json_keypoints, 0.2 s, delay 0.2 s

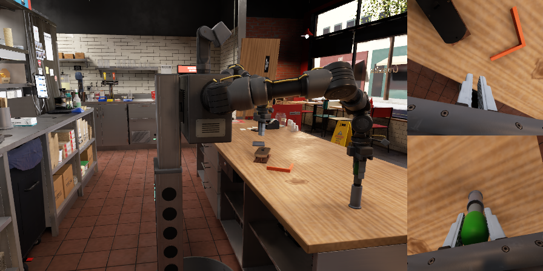R 629 -290 902, 4 -1 -100, -27 -96 0, 35. L 452 297 963, 0 0 -100, 26 -97 0, 11. Base. Camera -182 -1230 1272, 18 96 -19, 98 -19 0
{"right": {"points": [624.1, -288.9, 1021.5, 636.1, -263.9, 901.6, 621.5, -316.7, 901.6]}, "left": {"points": [452.5, 297.6, 1083.2, 456.4, 282.5, 963.2, 448.4, 312.4, 963.2]}, "base": [0.0, 0.0, 0.000]}

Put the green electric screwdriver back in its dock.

{"right": {"points": [623.2, -289.1, 1021.3, 638.9, -251.1, 901.3, 617.1, -330.0, 901.4]}, "left": {"points": [452.1, 297.7, 1083.4, 456.1, 282.7, 963.4, 448.0, 312.6, 963.4]}}
